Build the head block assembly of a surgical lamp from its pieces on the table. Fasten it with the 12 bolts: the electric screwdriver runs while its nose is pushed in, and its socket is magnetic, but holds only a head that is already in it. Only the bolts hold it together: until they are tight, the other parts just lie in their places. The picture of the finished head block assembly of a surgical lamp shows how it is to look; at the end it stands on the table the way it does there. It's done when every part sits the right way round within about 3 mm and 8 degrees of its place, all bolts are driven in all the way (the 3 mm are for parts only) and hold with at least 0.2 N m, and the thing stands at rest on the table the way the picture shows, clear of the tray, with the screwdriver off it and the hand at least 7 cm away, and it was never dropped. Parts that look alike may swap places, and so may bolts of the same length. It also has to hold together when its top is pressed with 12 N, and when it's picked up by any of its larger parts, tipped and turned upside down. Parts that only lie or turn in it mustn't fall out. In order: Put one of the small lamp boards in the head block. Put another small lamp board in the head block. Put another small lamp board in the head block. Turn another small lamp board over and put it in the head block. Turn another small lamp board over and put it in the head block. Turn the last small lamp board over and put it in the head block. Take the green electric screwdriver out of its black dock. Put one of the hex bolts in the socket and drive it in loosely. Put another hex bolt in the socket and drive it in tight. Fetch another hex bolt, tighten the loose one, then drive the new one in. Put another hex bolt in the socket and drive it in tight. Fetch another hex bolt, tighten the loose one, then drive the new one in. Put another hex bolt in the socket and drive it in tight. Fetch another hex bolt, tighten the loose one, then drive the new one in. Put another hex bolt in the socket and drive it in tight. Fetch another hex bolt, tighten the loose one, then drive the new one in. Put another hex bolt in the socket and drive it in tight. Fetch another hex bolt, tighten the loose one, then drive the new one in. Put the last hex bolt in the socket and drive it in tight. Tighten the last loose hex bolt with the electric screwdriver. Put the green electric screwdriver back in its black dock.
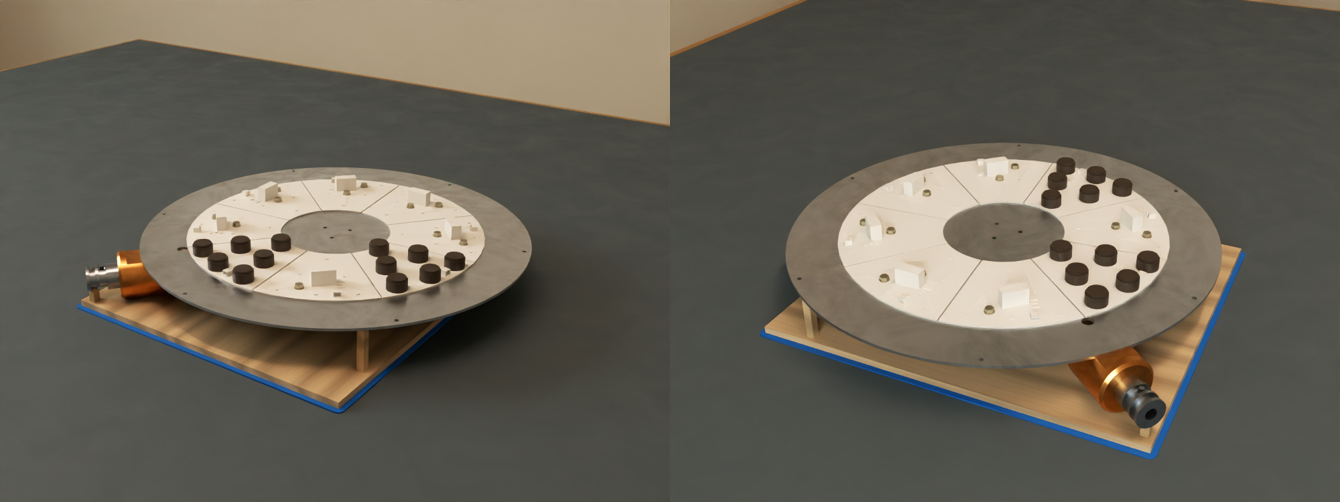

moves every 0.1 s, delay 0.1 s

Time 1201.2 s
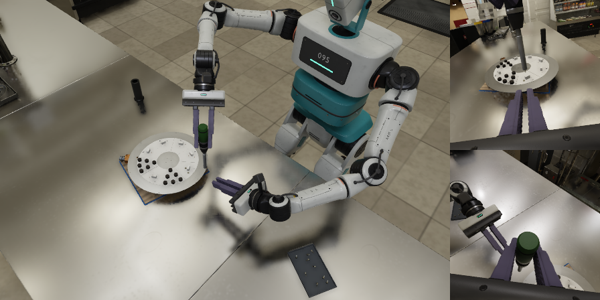C549 R483686418498571429400500502030e490640541 L496725410431540561567502574010e612689397

R476515541501499500500 L534507468486507490500
R476515540 L534507468486506490500
R478515538 L534508467485506490500
R480514534 L534508467485507490500
R485516525 L534508467486507490500
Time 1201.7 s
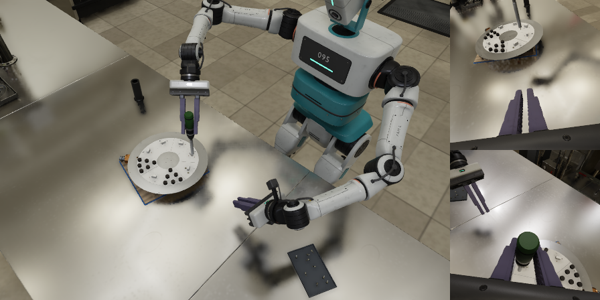C549 R471694440499571430400499501030e489647561 L514729392448566553576508564010e617679390

R491519514 L535508466486507490500
R497519505 L535507466486507490500
R500516501 L535506467486507490500
R500510500 L535506467485507490500
L535506466485506491500
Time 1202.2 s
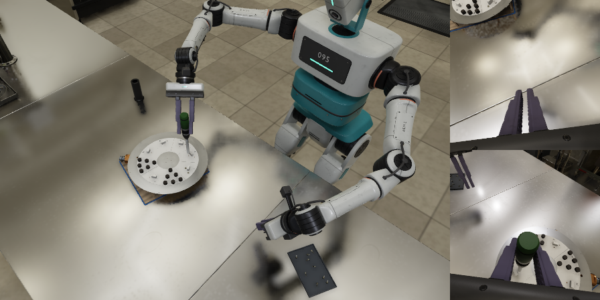C549 R466703447499571430400499501030e489652567 L534733373468587538586509551010e619671387

L535506465486506490500
L535506465486507490500
L535506466486507490500
L535506466486506490500
L532506467486506491500
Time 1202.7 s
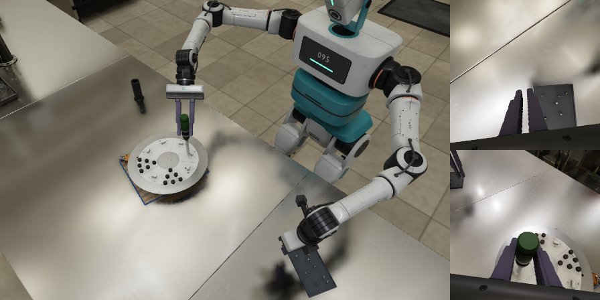C549 R466704447499571430400499501030e489652567 L553737354488598515593505537010e624666385

L529508471487506492500
L523512478490504494500
L514515486494502496500
L506516493497501498500
L501517497499501499500
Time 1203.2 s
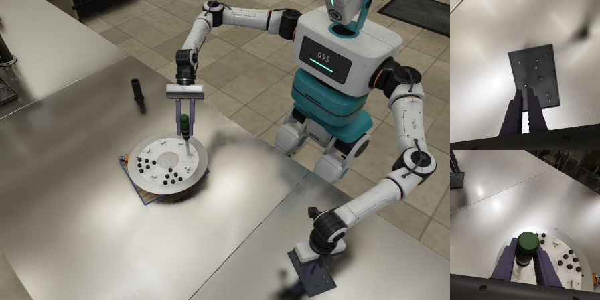C549 R466704447499571430400499501030e489652567 L567742340502600495596500528010e629665384

L500512499
hold
hold
hold
hold
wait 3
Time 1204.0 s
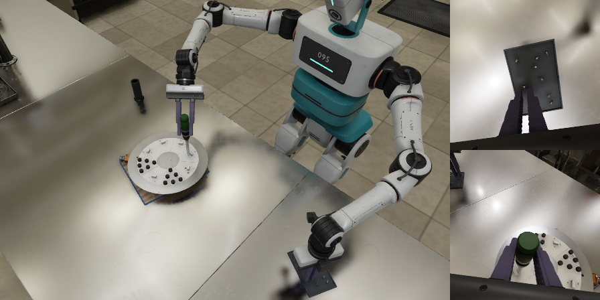C549 R466704447499571430400499501030e489652567 L567747339502600494596499527010e628668384

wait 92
R500500501 L501502500
R500501501 L501505500
R500502501 L501506500
R500502500 L500506500
L500505500500500500490
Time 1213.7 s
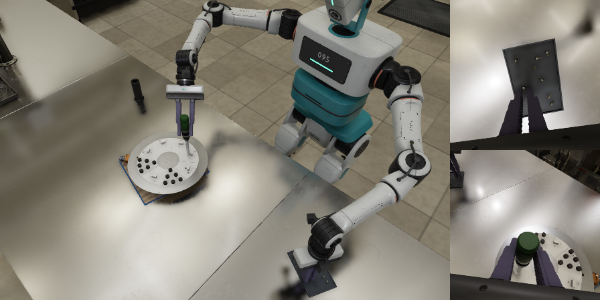C549 R466705447499571430400499501030e489652567 L567749339502600494596499527010e627668385

R501500501
R500500501
hold
hold
R501500499
R501501500
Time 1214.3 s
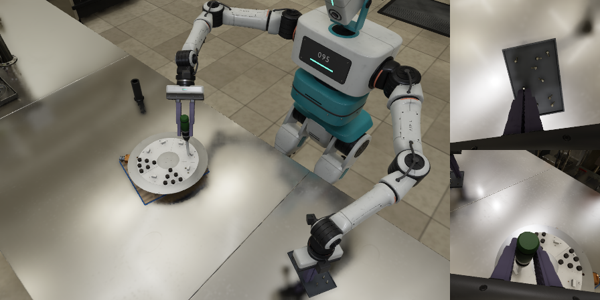C549 R466706447499571430400499501030e489652567 L567750339502600494596499527002e627669385

R500502500
R500502501
R500502500
hold
hold
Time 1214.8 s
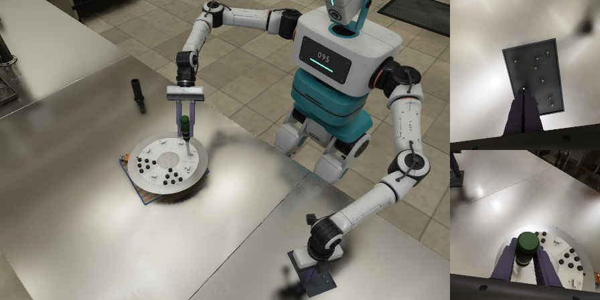C549 R466707447499571430400499501030e489653567 L567750339502600494596499527002e627669385

hold
hold
hold
hold
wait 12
R500501500 L500496500
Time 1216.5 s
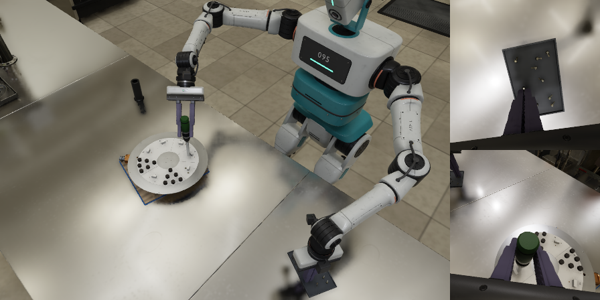C549 R466707447499571429400499501030e489653567 L567750339502600494596500527002e627669385

R500503500 L500487500
R500504500 L494480505502499501500
R500505500 L486478514505498503500
R500506500 L477482523509496506500
R500506500 L469488530512495508500
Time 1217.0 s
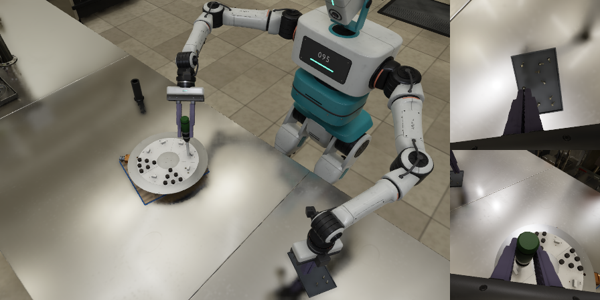C549 R466707447499571429400499501030e489653567 L563742343499600499596501530002e627666384

L464492534514494509500
L463494536515493509500
L463495537515493510500
R500505500 L463495537515493510500
L463493537515493510500
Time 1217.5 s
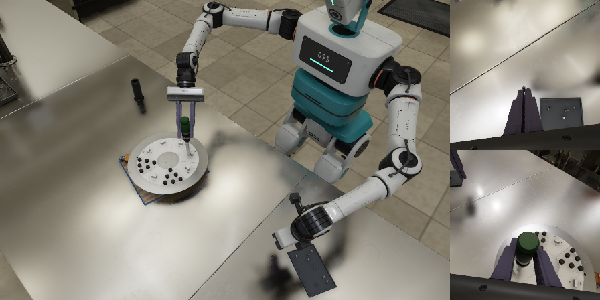C549 R466707447499571430400499501030e489653567 L544737363481595524590507543002e621668386

L462493537514494510500
R500506500 L463492536514494510500
L463492536515493510500
L462492536515493510500
L461492536515493510500
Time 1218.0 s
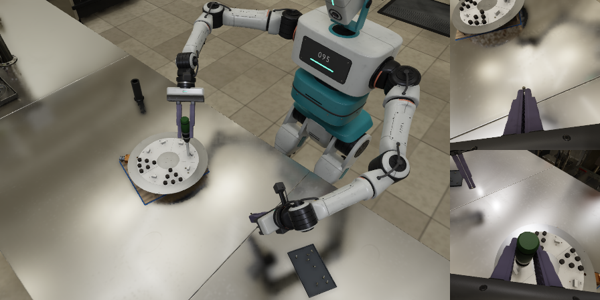C549 R466708447499571430400499501030e489653567 L523733384460579546582509556002e617674389

R500503500 L462492535514493510500
R500501500e500496500 L463492534514493510500
R500500500 L463492534515493511500
R500499500 L463492533515493511500
R500499500 L464492532514493510500
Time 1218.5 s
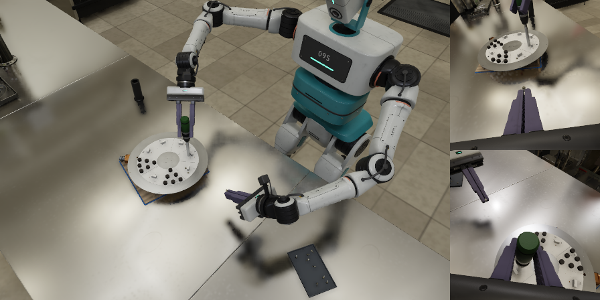C549 R466707447499571430400499501030e489652567 L503728404440555558572506569002e612682395

L466491531513494509500
L472492526511495507500e491516511
Re500499500 L480495518508496505500
L489497509504498504500
L496498503501499502500
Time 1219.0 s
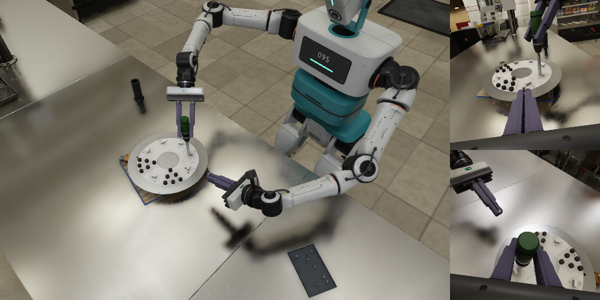C549 R466707447499571430400499501030e489653567 L487724417429534562565500576002e606691402

hold
hold
hold
hold
hold
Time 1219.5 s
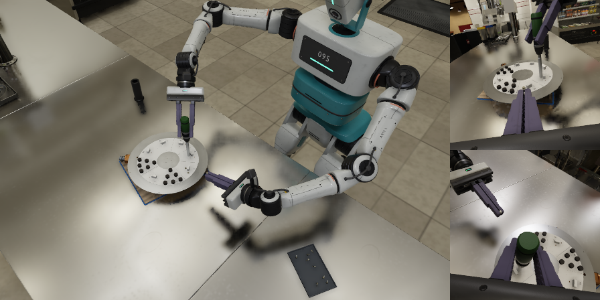C549 R466707447499571430400499501030e489652567 L487724418428533561565500576002e606691403

hold
hold
hold
R500498501
R500490501
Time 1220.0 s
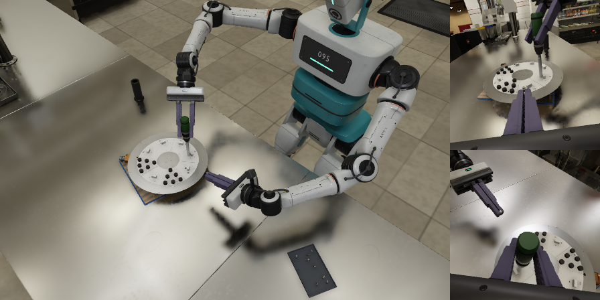C549 R466707447499571430400499501030e489652567 L487724418428533561565500576002e606691403

R500481500
R504472494500503500500
R509468485500506500500
R515470473500510500500
R519475463500514500500
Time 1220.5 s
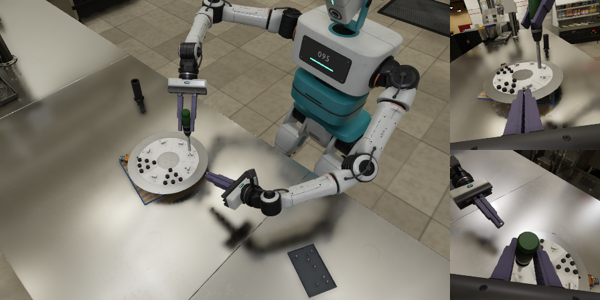C549 R469694443494571430400499508030e489647565 L487724418428533561565500576002e606691403

R522478459500515500500e503472460
R522477459500515500500
R521476461500516500500
R521478463499516500500
R517487470499512500500
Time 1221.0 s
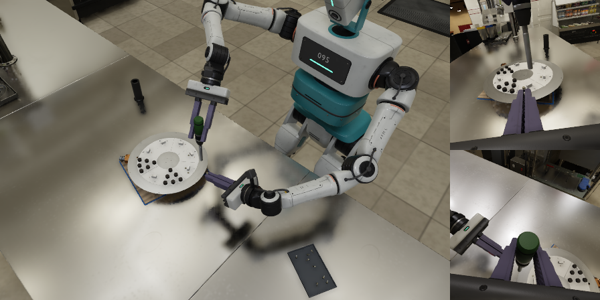C549 R480682420474571435407499536030e491633542 L487724418428533561565500576002e606692402

R511498479499508500500
R505507490499504500500
R502513497500501500500
R501509500
hold
